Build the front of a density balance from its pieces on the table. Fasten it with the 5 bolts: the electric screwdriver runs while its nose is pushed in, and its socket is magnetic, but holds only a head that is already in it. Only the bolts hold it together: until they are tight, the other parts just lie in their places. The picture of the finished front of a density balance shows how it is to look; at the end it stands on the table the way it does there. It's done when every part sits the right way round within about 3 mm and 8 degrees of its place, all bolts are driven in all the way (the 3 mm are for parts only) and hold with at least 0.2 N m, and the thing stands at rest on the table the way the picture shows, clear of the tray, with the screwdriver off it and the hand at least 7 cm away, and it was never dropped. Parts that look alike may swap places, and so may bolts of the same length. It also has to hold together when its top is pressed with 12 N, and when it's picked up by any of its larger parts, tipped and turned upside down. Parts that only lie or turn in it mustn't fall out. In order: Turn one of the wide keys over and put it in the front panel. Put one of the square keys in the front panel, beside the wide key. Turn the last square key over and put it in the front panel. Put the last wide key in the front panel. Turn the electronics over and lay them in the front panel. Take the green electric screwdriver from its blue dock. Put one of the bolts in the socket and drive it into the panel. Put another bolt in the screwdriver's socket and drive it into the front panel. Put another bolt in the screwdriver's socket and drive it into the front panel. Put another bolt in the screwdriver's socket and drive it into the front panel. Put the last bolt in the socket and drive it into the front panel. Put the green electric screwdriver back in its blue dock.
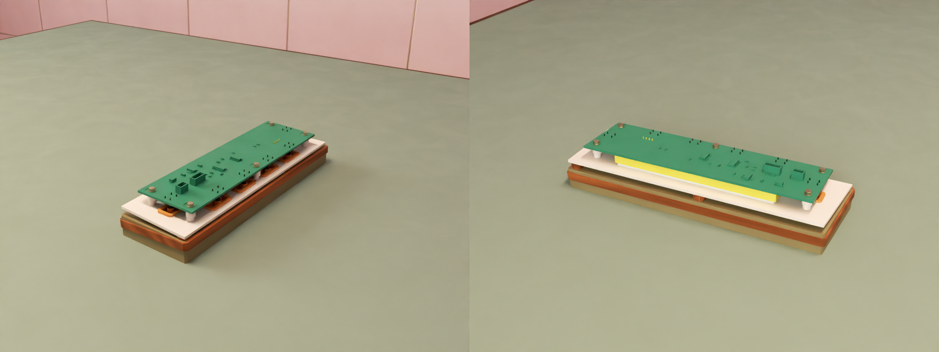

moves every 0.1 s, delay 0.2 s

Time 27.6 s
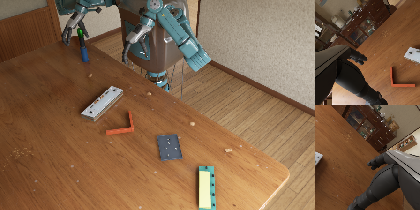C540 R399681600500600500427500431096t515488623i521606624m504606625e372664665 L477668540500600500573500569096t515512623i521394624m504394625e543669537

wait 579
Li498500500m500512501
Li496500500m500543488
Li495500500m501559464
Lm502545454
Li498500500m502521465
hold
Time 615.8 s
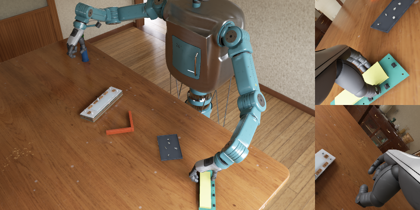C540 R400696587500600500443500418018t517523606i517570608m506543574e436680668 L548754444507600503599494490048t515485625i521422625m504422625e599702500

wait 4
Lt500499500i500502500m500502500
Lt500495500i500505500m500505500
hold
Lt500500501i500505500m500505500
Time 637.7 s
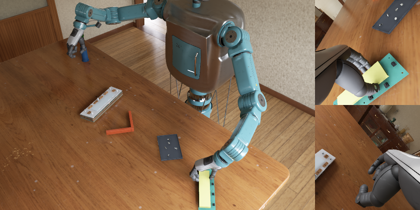C540 R400696587500600500443500418018t517523606i517570608m506543574e436680668 L548752444507600503599493492037t515480624i521429626m504428625e600702500

L501491500t502472492m500510497
L501493500t502471492i499519495
Lt502470491
Lt503469491i499520494
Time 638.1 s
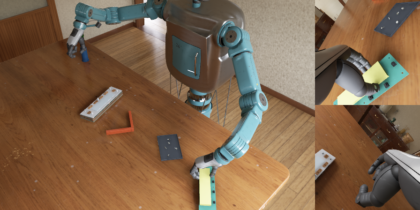C540 R400696587500600500443500418018t517523606i517570608m506543574e436680668 L548748444507600503599493492036t515480624i521429625m504428625e601701500

Lt503468490i499521494m500511497
Lm501511496
Lt503467489i499522493m501512496
hold
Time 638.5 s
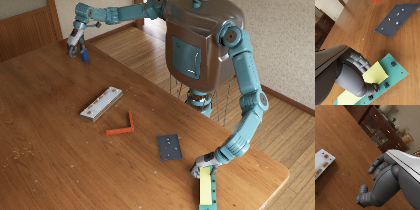C540 R400696587500600500443500418018t517523606i517570608m506543574e436680668 L548747444507600503599493492036t515480624i521429626m504428626e601701499

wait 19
Lt502467489
hold
hold
hold
hold
hold
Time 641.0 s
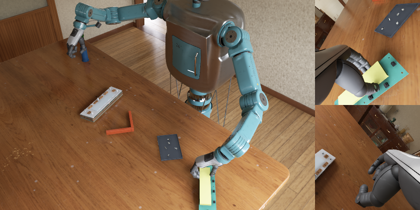C540 R400696587500600500443500418018t517523606i517570608m506543574e436680668 L548747444507600503599493492036t515479624i520429625m504428626e601701499

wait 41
Lm500513495
hold
hold
hold
hold
hold
hold
hold
hold
hold
hold
hold
hold
hold
hold
hold
hold
hold
hold
hold
hold
hold
hold
hold
hold
hold
hold
hold
hold
hold
hold
Lt502467489
hold
hold
hold
hold
hold
hold
hold
Rt501497505i499504507m500500505
Rt501488514i500516515m499504522
Rt501475517i503528516m498527543
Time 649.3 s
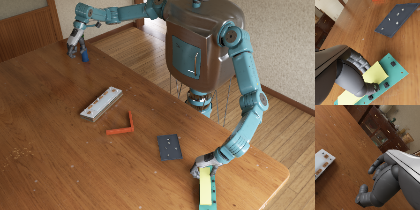C540 R400696587500600500443500418018t517523606i517570608m506543574e436680668 L548747444507600503599493492036t515479624i520429625m504428626e601701499

Rt498471512i503526510m498551545
Rt500476503i505515502m499558527
Rt498488499i503508499m500533508 Lt501467489
Rt498495499m500519500
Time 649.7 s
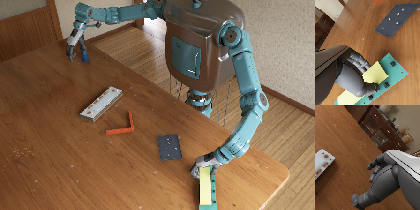C540 R400697587500600500443500418066t518501624i518598625m504566617e436680668 L548747444507600503599493492036t515479624i520429625m504428626e601701499

Li501521494
Rt499499500
hold
Lt503468490
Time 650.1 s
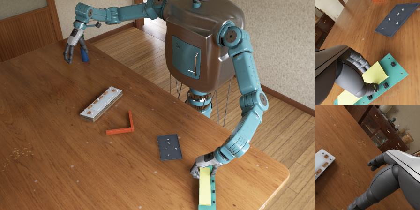C540 R400696587500600500443500418096t515488623i521606624m504605626e436680668 L548747444507600503599493492036t514479624i521429625m504428626e601701499

hold
Lt504468490
hold
Li498521494
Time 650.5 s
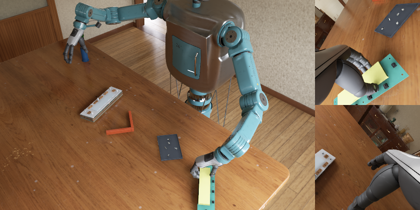C540 R400696587500600500443500418096t515488623i521606624m504607626e436680668 L548747444507600503599493492036t513479624i522429626m505427626e601701499

hold
hold
Lt504467490
L500496500
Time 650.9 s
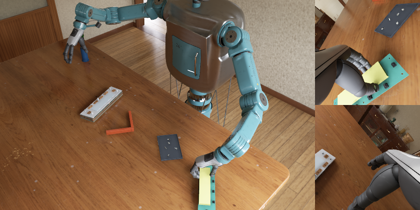C540 R400696587500600500443500418096t515488623i521606624m504607626e436680668 L548747444507600503599493492036t514479624i521429626m504428626e601701499

L500484501
R501499501 L499474502500502500500
L496471505500506500500
L493473508500510501500t504467489
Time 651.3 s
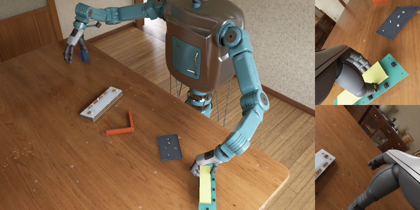C540 R400697587500600500443500418096t515488623i521606624m504607626e436680668 L548744444507600503599494492036t514479624i521429626m504428626e602701499

L490478512500514501500
L488482514500517502500
L486485514500519502500
L486486513500519502500
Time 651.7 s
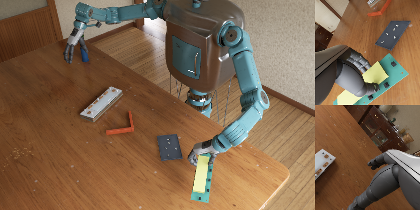C540 R400696587500600500443500418096t515488623i521606624m504607626e436679668 L545732448506600502597495475036t515479624i521429626m504428626e600697497

L487486514500518502500
L487486516501518502500
L486485517502518501500e487488494
L484483517504517501500e487483492
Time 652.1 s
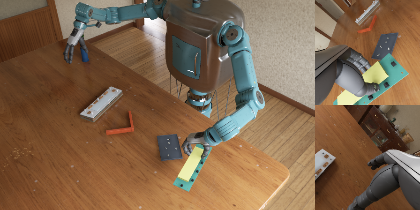C540 R400696587500600500443500418096t515488623i521606624m504607626e436679668 L539726454503600500586498450036t515479624i521429626m504428626e595695495

L485483516507513501500e485484492
L485484516510509500500e483486494
L486486514513503499500e482486495
L488488511515498497500
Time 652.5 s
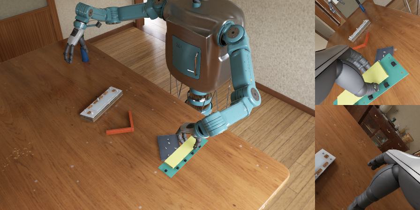C540 R400696587500600500443500418096t515488623i521606624m504607626e436679668 L532719461503600508573503432036t515479624i521429626m504428626e589689492

L489490510517495496500e483488497
L488490510517495496500
L488489510517494496500e485490498
L487489511517494496500
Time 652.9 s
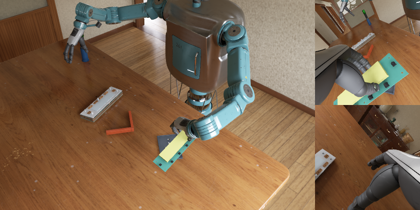C540 R400696587500600500443500418096t515488623i521606624m504607626e436679668 L527714467506595531575516436036t515479624i521429626m504428625e581684490

L487489510517493496500
L486490511517494496500
L485491513517494496500
L485492515517494496500
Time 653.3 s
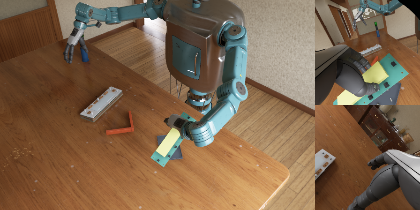C540 R400696587500600500443500418096t515488623i521606624m504607626e436680668 L521709473507584554582526449036t515479624i521429626m504428625e574680490

L485494515517494496500
L485496515517494496500
L486497515517494496500
L486497516517494496500
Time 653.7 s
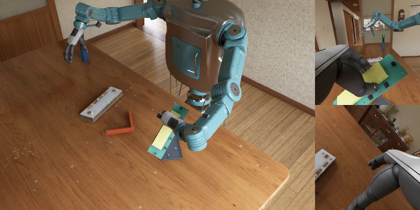C540 R400696587500600500443500418096t515488623i521606624m504607626e436680668 L515705480506567574587532464036t515479624i521429626m504428625e568682492

L486497516517493496500
L486497516517493496500i499522493
L485498515517494497500
L485498516517494497500
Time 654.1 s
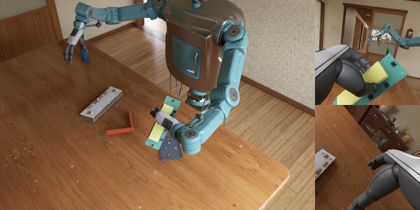C540 R400696587500600500443500418096t515488623i521606624m504607626e436680668 L509703486502548587592534479036t515479624i521429626m504428625e568689495

L486499517517494496500
L487499517517494496500e511522511
L487499516518494496500
L488499515518494496500
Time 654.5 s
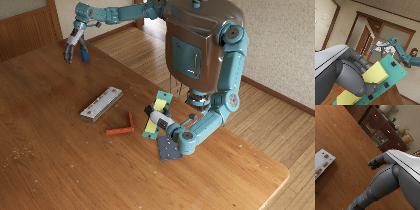C540 R400696587500600500443500418096t515488623i521606624m504607626e436680668 L502702494495522597595532497036t515479624i521429626m504428625e571699499

L488500515517494496500
R503499498499501499500 L488500515517493496500
R511495491498503495500 L488499515517493496500
R521490484496506492500t500505501i500493501m500496499 L488498516517494496500
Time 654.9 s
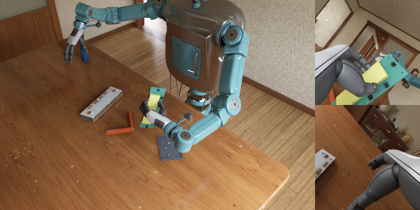C540 R400696587500600500443500418096t515488623i521606624m504607626e436679668 L496700501487497599596525513036t515479624i521429626m504428625e575708505

R529487478495508489500t500511501i500492501m500490499 L487498517518494496500
R533486476494510487500t500512501i500493501m500489500 L486499518518494496500
R535485475493510485500t500505501i500495500m500494500 L486498518517494496500
R535485475493510485500i500495500m500495500 L486497518517494496500
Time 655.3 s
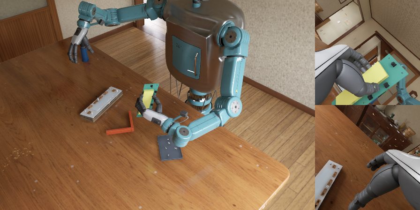C540 R411692580513599494435504424090t515494624i521599625m504600625e435680663 L490699507477473593595514527036t515479624i521429626m504429625e579717513

R535484475493510485500 L486497519517494496500m500512496
R535484474493510485500 L486497519517494496500
R536484474493510486500t500501499 L486497518517494496500
R537485474494510486500t500503499 L485497519518494496500
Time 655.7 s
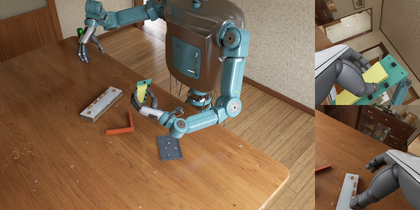C540 R427685569533592480426512434081t515497625i521593625m504594625e434681654 L483696515467452581593500537035t515479624i520429626m504429625e581725523

R537485475494510485500t500499500i500499500 L485497520517494496500
R536486476493510485500t500501500i500501500 L486498519516494496500
R535489477494509487500t500501500 L489498516514495496500
R532495478495507490500i500501500 L492498513511496497500
